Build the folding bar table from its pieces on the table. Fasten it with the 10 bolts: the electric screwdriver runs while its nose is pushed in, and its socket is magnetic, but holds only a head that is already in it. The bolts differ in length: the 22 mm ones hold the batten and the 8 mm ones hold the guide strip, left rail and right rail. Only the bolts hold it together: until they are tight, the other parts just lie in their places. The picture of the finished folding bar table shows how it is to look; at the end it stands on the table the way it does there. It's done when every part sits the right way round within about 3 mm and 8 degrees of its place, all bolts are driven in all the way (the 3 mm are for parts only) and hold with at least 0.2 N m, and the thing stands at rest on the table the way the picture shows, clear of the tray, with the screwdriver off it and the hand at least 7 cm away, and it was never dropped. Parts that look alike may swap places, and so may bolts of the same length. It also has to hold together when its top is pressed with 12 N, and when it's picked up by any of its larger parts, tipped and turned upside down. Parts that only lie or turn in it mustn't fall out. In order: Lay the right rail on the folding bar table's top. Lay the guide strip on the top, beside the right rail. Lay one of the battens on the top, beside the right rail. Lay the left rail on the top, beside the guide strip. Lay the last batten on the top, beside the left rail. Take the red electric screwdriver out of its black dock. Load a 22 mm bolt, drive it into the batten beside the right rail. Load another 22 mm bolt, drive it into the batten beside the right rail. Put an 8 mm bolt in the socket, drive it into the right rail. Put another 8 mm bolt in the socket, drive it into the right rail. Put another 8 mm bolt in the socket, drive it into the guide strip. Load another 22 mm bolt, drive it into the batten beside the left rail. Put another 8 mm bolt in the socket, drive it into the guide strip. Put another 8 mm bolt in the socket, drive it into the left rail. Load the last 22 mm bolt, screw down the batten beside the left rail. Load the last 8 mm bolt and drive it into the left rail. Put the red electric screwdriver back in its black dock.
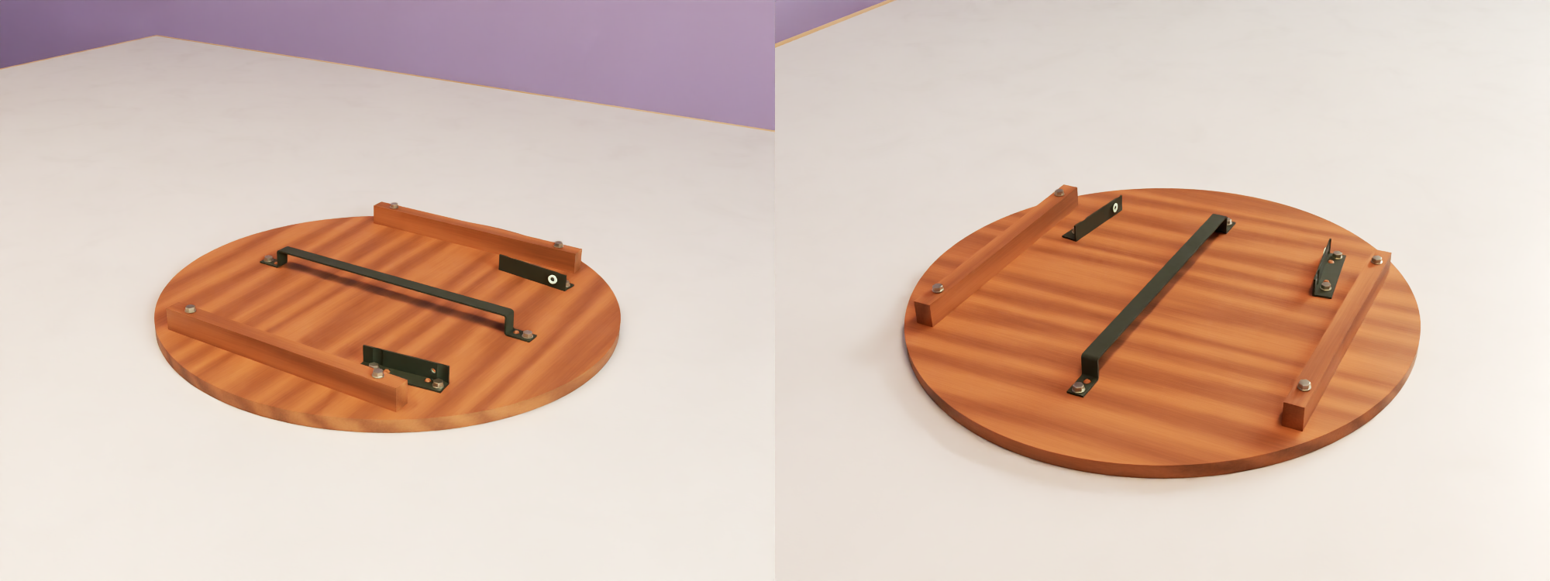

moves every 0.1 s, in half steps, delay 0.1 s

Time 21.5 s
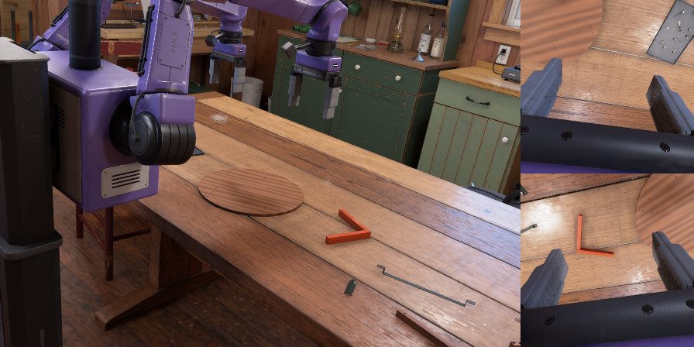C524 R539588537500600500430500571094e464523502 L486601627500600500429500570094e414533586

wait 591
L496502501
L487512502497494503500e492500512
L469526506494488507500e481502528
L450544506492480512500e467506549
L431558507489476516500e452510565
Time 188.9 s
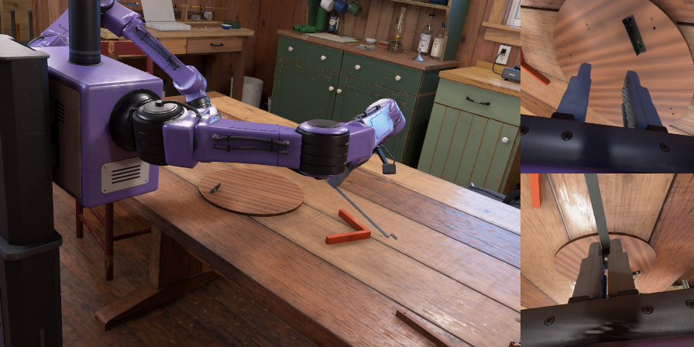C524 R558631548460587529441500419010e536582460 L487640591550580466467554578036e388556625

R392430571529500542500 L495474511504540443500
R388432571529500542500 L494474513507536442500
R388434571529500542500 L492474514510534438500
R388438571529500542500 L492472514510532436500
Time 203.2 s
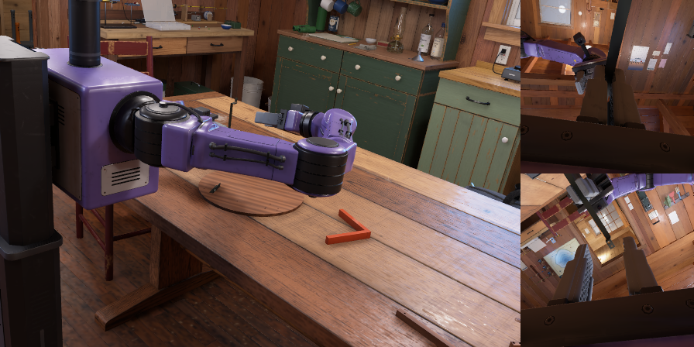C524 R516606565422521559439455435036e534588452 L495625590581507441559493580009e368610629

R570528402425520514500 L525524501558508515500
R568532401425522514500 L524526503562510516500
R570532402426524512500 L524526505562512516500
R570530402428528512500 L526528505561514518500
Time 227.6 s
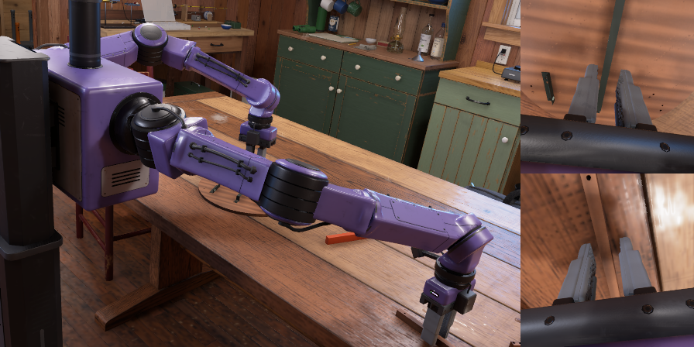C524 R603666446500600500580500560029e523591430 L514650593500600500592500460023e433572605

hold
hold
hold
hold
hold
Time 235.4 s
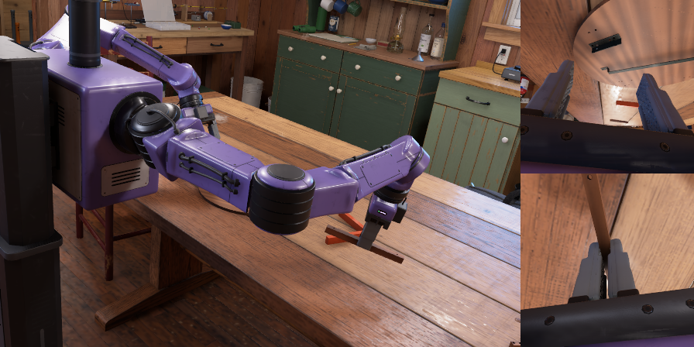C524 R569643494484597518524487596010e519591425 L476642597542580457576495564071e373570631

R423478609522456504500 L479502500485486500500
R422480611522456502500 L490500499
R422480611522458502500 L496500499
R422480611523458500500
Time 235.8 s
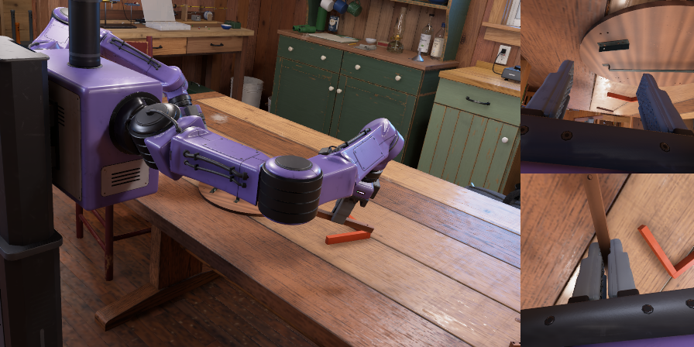C524 R556639512478595524499476597010e523587430 L473642597546576454570500571071e369571631

R423482609525458501500
R421482606525458501500
R424484605525460499500e528484548
R424486605528460498500
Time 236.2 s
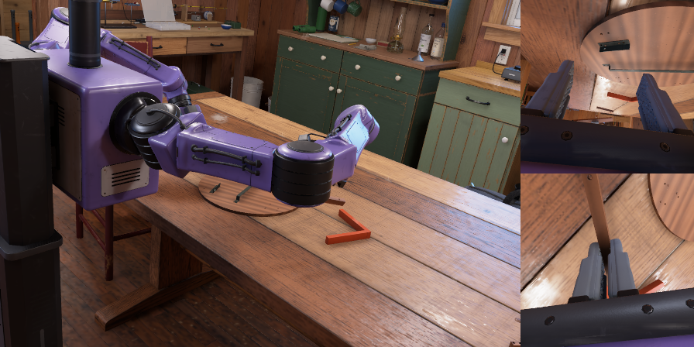C524 R543635530471591530476463590010e528583438 L473642597545577454571500571071e369571631

R421486606528460498500
R421486608528460498500
R420486610528460496500
R420486610530462496500
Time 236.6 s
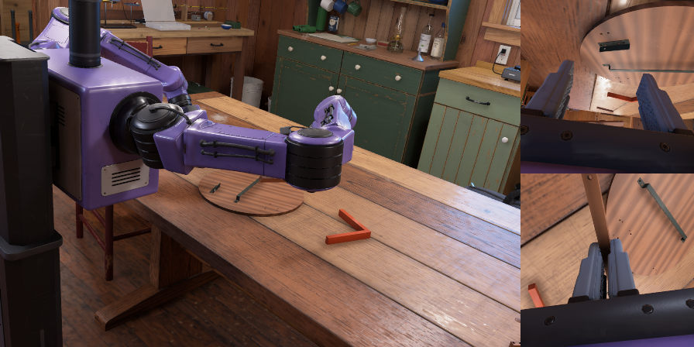C524 R530633548465587535455451575010e532580448 L473642597545577454571500571071e369571631

R420488610531462494500
R421486613531462494500e519498585
R423488613531464492500
R424488611531464492500
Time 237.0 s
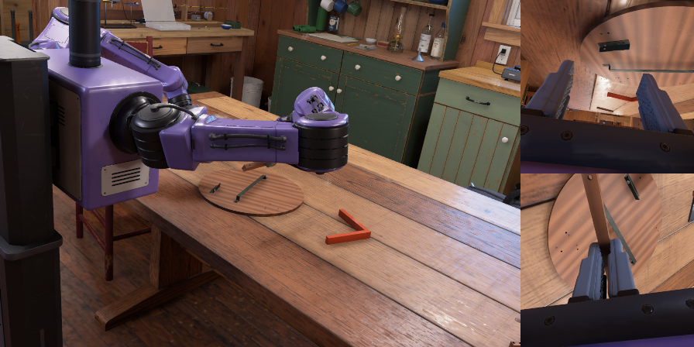C524 R517630566459582541438442554010e536579463 L473642597545577454571500571071e369572631

R424488609533466493500
R424488609533466493500e505516591
R429490602533468493500
R433492593529472492500
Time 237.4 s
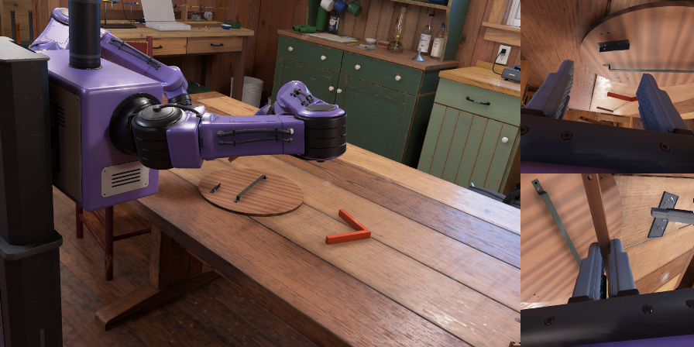C524 R504628585454576546427438529010e537580478 L473642597545577454571500571071e369571631

R447496576525478493500
R458496559518484495500
R475500536511490497500
R489500518
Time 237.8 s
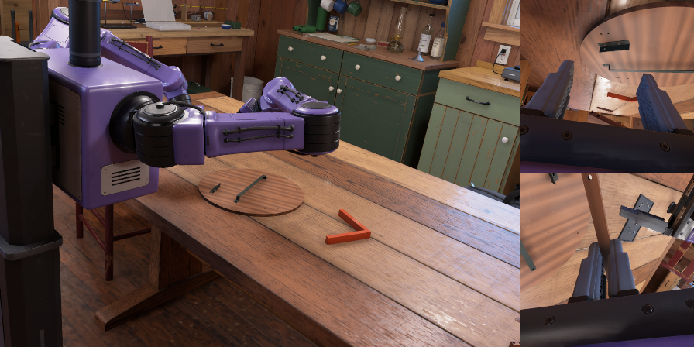C524 R496627597451571550422439511010e536582488 L473642598545577454571500571071e369571631

hold
R500500500502500501500
R498500499
hold
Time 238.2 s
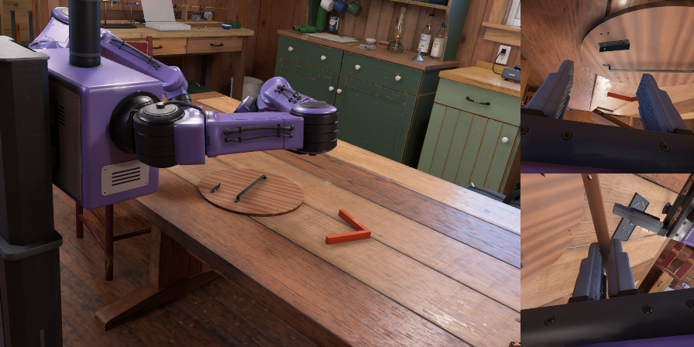C524 R495628598450571550422439508010e536582489 L473642597545577454571500571071e369571631

hold
R500500500
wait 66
R500500500501496498500 L495500503502500501505
R498504501505486489500 L477500514509506505500
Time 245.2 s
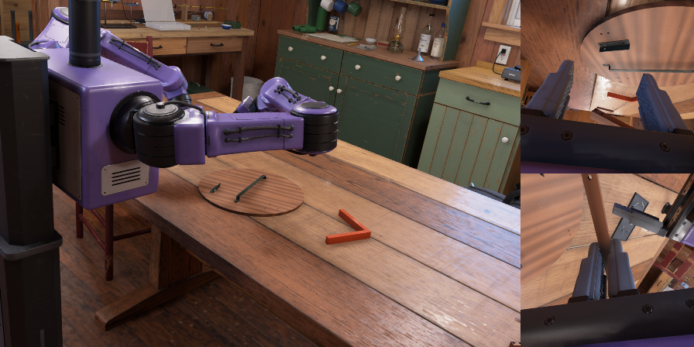C524 R495628598450570550422439508010e536582489 L473642597545577454571500571071e369571631

R497508503509474478500e497508516 L454498528520512510500
R494514505514458465500 L428500548531520515500e458486488
R493518504519446456500 L410504559541526518500
R493522504521438450500 L395510567546530522500
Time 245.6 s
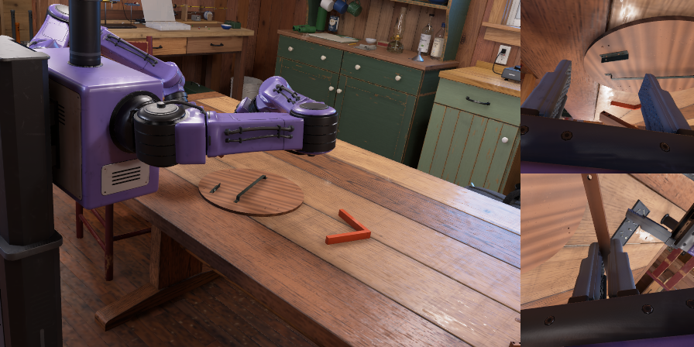C524 R494629599452575546414450491010e535584492 L464642603538584461576496565076e362569629

R492520506521436450500 L388516571547532526500
R492522506521434450500 L388524571546534528500
R492522506518432451500 L390534570543534531500e458508488
R492522506516428453500 L399538567539532530500
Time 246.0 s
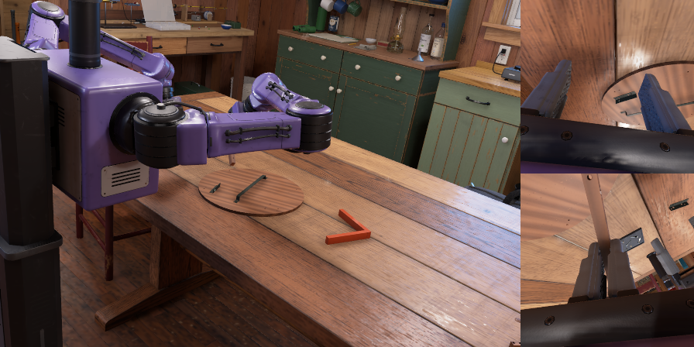C524 R493633600459583539414480452010e533584498 L446645615520596480587492548076e353569626

R492522506515428454500 L410538559533530528500
R492524506513426456500e485510537 L428530546527524522500
R492524506512426460500 L447522531520518518500
R492524506509424461500 L470512516
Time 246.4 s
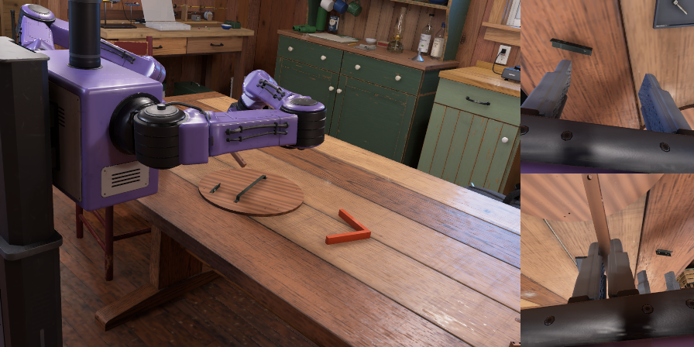C524 R492637601468590530441506419010e530585504 L431651624504600496595498532076e349571625

R493526504509422463500
R493526504506422464500e481512536
R493526504506420466500 Le500502500
R491526504503420468500
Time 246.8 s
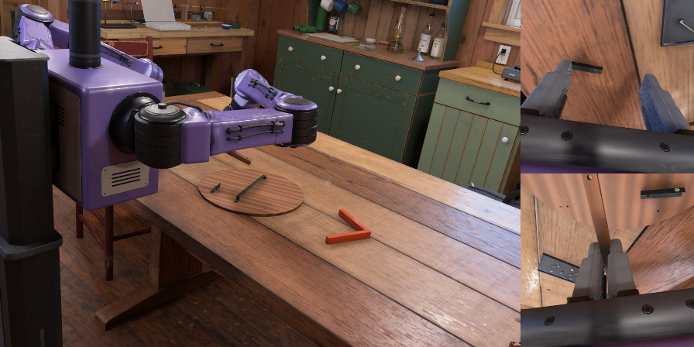C524 R491641602476595522486519403010e527587511 L429652625500600499596500529076e349571625

R493530504501420469500
R494528507500418471500
R494530507497418474500
R494530507495418476500e470518537 L500500500
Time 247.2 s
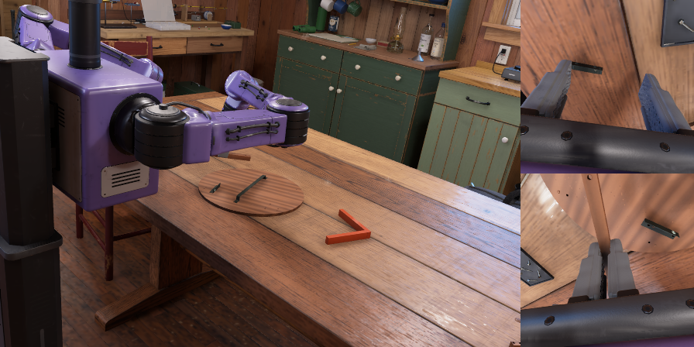C524 R489646603485598513536517408010e523589517 L429652625500600499596500529076e348572625

R494530505494418477500
R493528504492418479500
R493530504491422481500
R495542503492436485500e474528526
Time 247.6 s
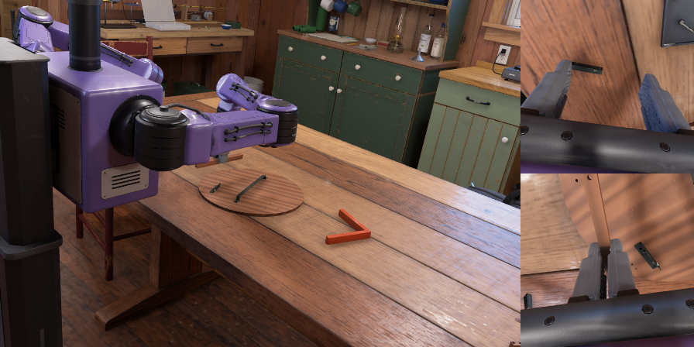C524 R488652604495600504577506436010e517592524 L429652625500600499596500529076e348572625

R498554501495454490500 Le501494502
R500556500497474495500
R500548500e491528504
R500532500
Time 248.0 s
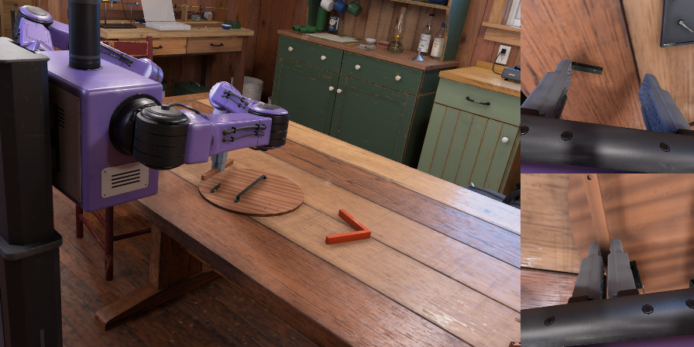C524 R488660605500600499591500458010e514597526 L429652625500600499596500529076e348571625

hold
hold
hold
hold
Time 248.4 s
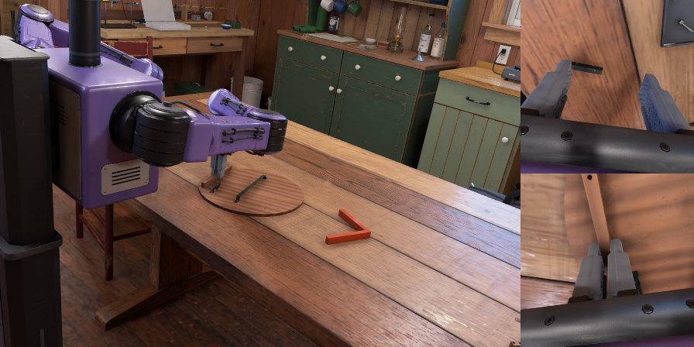C524 R488663605500600500591500459010e514599526 L429652625500600499596500529076e349571625

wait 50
R500502500
R502504501
R502506501
R500506500
R500506500
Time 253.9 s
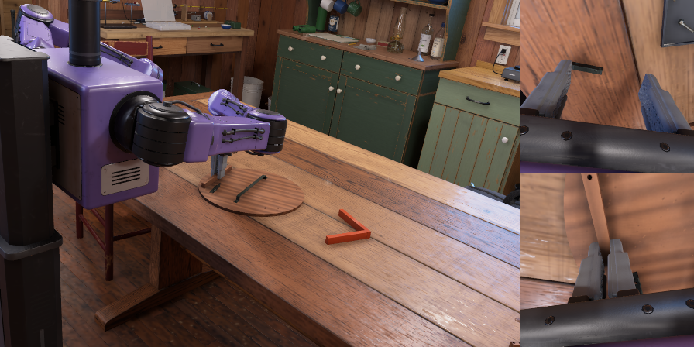C524 R488664605500600500591500459010e514599526 L429652625500600499596500529076e349571625

R500506500
R500506500
hold
R500506500500500500500
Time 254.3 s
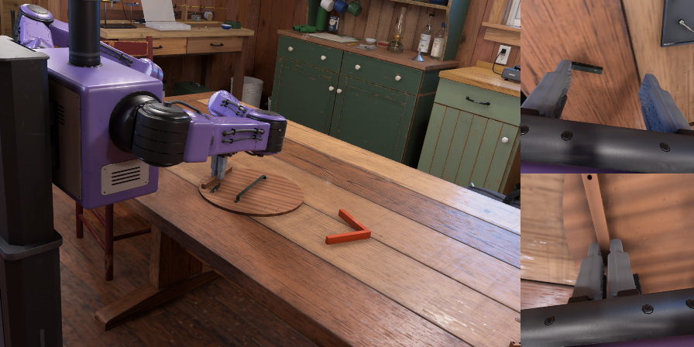C524 R488664605501600500591499459010e514599526 L429652625500600499596500529076e349571625

hold
hold
hold
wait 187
R498498499499500502515 L497502497
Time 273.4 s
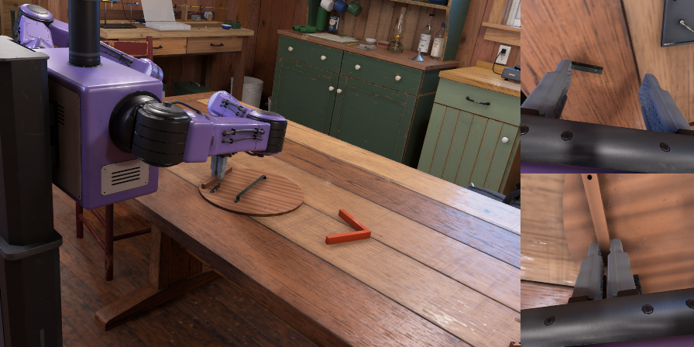C524 R488664605501600501591499458010e514599526 L429652625500600499596500529076e349571625

R498482499499500502514 L489512486
R500462500 L481524474
R502444501 L471538462500502500500
R502438499e504472501 L470546460
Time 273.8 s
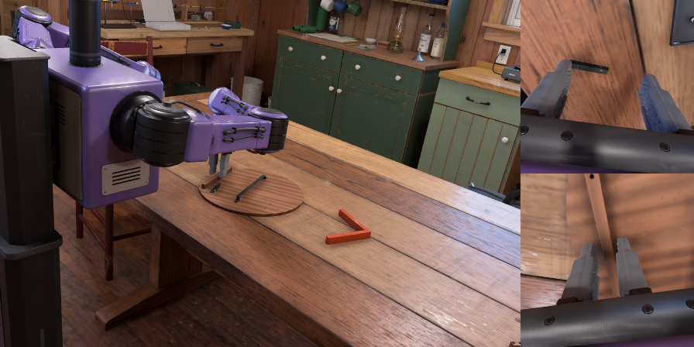C524 R488659605500600501591500458024e515596526 L426656622500600499596500529076e346573624

R501446498 L477554470e488528499
R500460500 L487554482
R500478500 L494548492
L497536495
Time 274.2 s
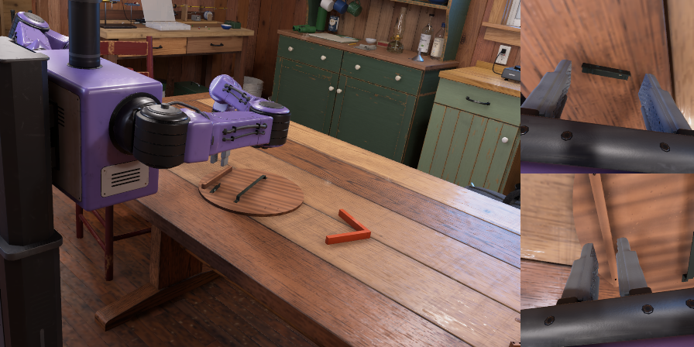C524 R488652605500600501591500458024e515594525 L423665618500600499596500528076e345577625

L499522498
hold
hold
L500500500
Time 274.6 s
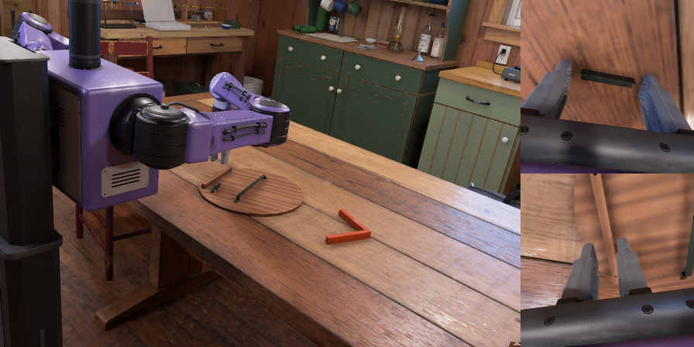C524 R488651605500600500591500458024e515593526 L423667618500600499596500528076e347577625

hold
hold
L500500500
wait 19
L500500500500500500460
L500500500500500500460
L500500500500500500460
L500500500500500500490
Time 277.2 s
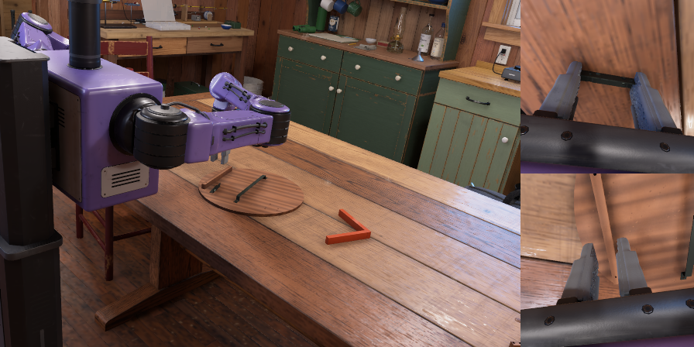C524 R488651605500600500591500458024e515593526 L423667618500600499596500528055e347577625

L500500500500500500490
L500500500500500500490
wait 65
R501498498500500500505 L500498500
R501488496506508502500 L501480498
R503474490513518504505 L501456498
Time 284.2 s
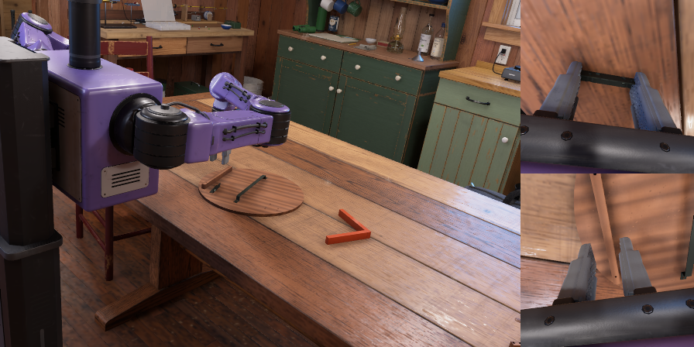C524 R488651605500600501591501458029e516593525 L423667618500600499596500528055e346577625

R507454483522530509500 L520436489494500498500
R510440474530542513500 L545426480487500496500
R511432470532548518500 L578430467476500495500e562446516
R513430470536552521500 L602438457469502493500
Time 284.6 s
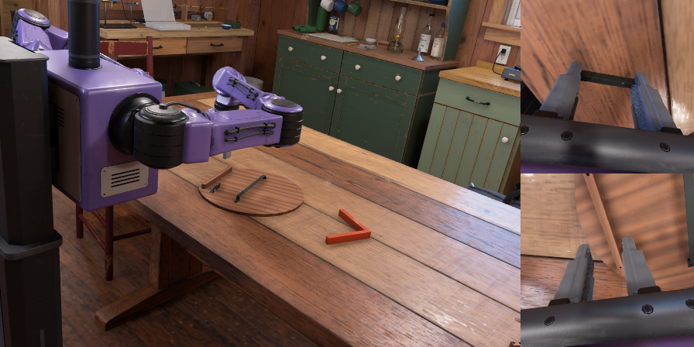C524 R489642601496598517579514440034e525589515 L429655615502600493596500528055e349572625

R513432470534550525500 L617450449465502492500
R513436470536550527505e546502407 L622456446462502489500
R511440468535548531500 L626460447460500486500e599488516
R511444468534548535497 L628462448460500486500
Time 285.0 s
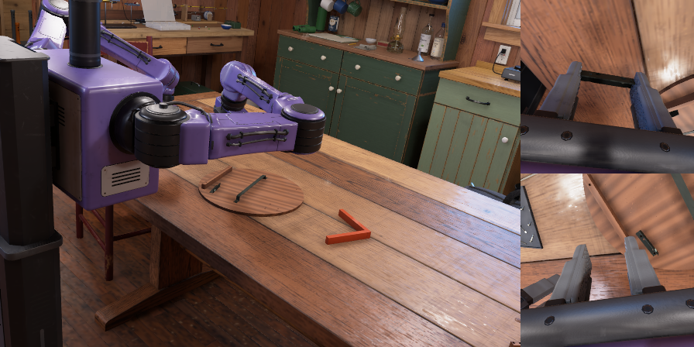C524 R491630596490591540554539426039e533588499 L449647607506596473596502527055e367565628

R511452468530544534500 L629468450460500486500
R510458472526538533500 L629472450460500488500
R509468478521528527500 L630480448460500488500e600540506
R505478483515520519500 L630486448460498486500
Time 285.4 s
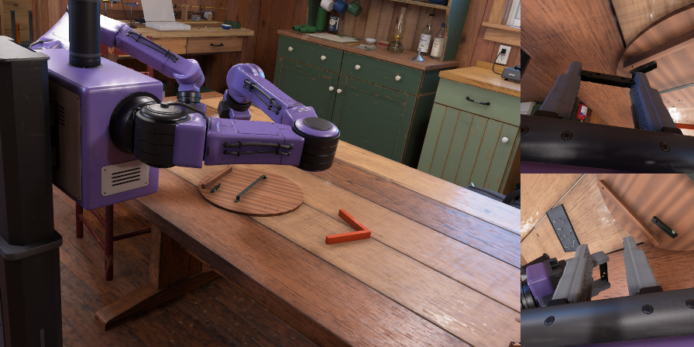C524 R493623591485580558527559424036e537590484 L471642598511587451597502526055e385567630

R503486488509512513500 L621494450460498486500
R502492494505506506500 L610500457464498487500
L589502466471500492500
L566502473479500494500
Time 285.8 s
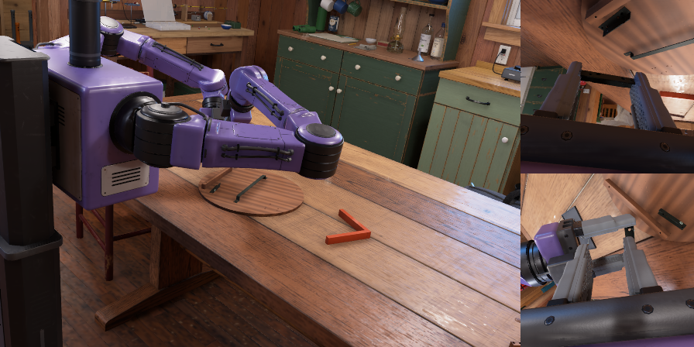C524 R494621589484577562519564425036e537591480 L490641590516574434597502526055e400576629

L540502483487498494500
R498500499
hold
hold
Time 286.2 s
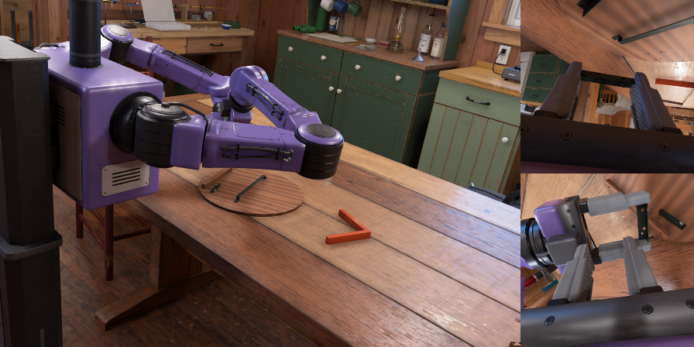C524 R494621589484577562519564425036e537591480 L495641588518570431596501526055e404579628

hold
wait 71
R501502498500500500493
R502518492
R506540485500500500483
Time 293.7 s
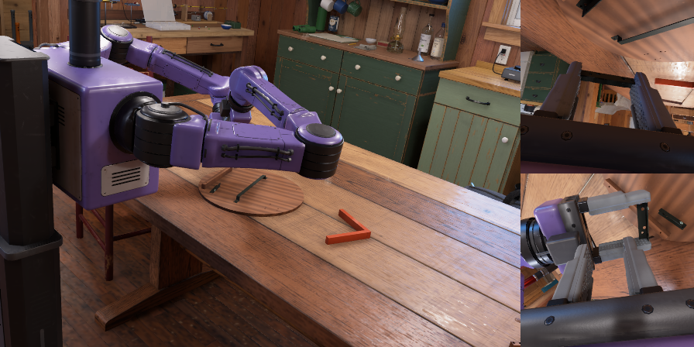C524 R494621589484577562519564425036e537591480 L495641588519570431596501527055e404579628

R509562476e500532471
R512576474498500499480
R506578485
R501568504
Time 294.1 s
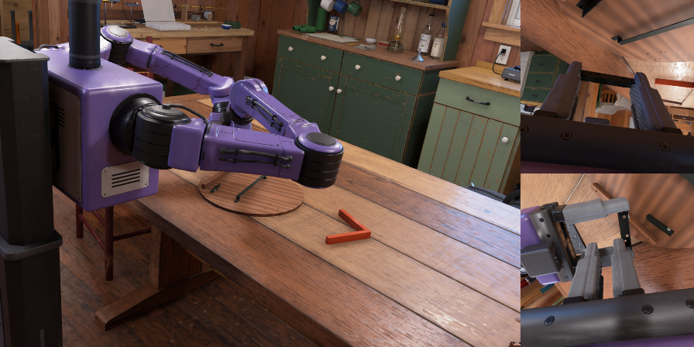C524 R495632586484577561519563425016e537596475 L495642588519570431596501527055e404580628

R496554515
R494540521e494524519
R496524515
hold
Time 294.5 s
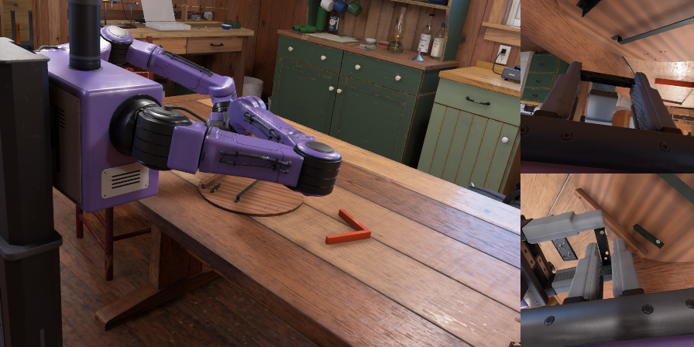C524 R495641588484578561520563425016e537600478 L495641588519569431596501527055e404579628

hold
hold
hold
R500500500500500500484 L500500500
hold
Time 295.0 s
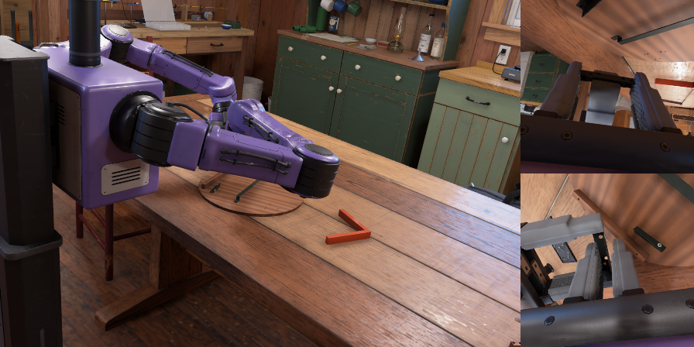C524 R495642589484578561520563425016e536600478 L495642588519570431596501527055e404579628

hold
hold
hold
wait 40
L500500500502500501515
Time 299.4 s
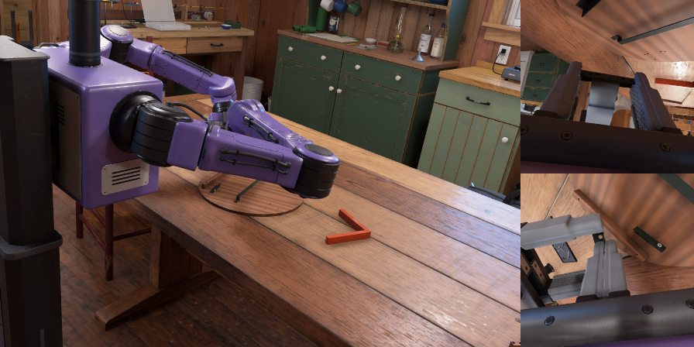C524 R495642589484577561520563425000e536600478 L495642588519569430596501527055e404579628

L498492508500500500514
L494480519
L491468531
L487460538
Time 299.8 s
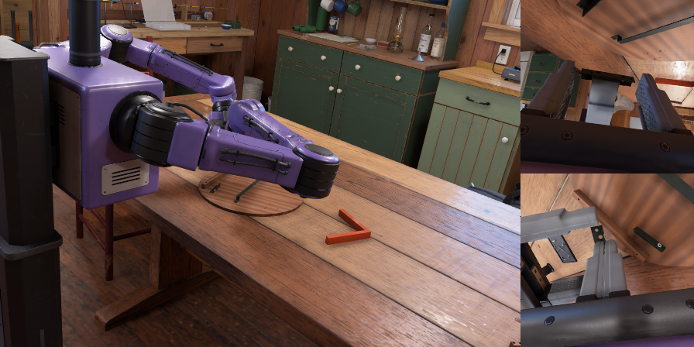C524 R495642589484578561520563425000e536600478 L495640590519569430596501527069e403578628

L489460538
L491466531
R503500497497508503500 L494478519
R510502495491520510500
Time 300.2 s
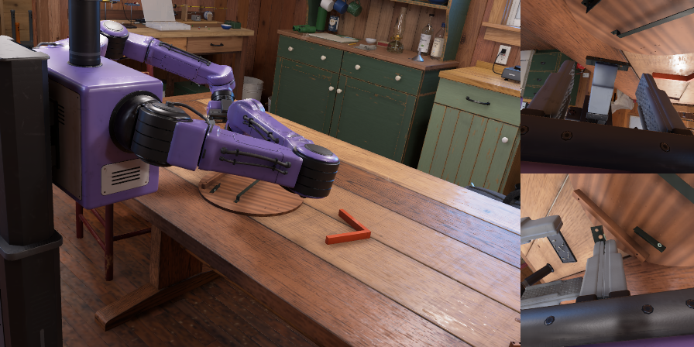C524 R495642589484578561519563425000e536600478 L493633596519569430596501527069e400576629

R520502489482536520500 L499496504
R528504483475550528500
R533506478470560533500e503484503
R535508479469566535500
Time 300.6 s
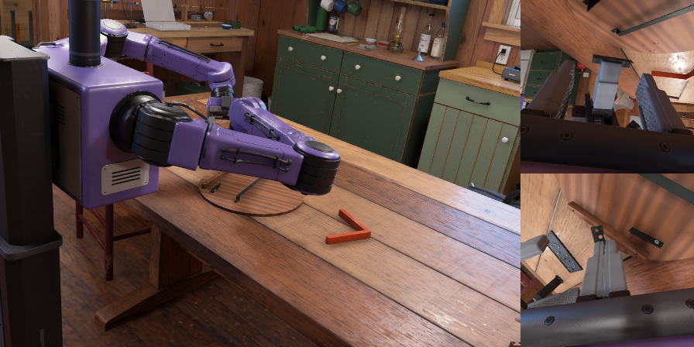C524 R498642587487582556495555417000e537598478 L493633597519569430596501527069e400576629

R535508479467568534500
R535508481468570532500
R535510479468572530500e501480511
R536510477469574526500
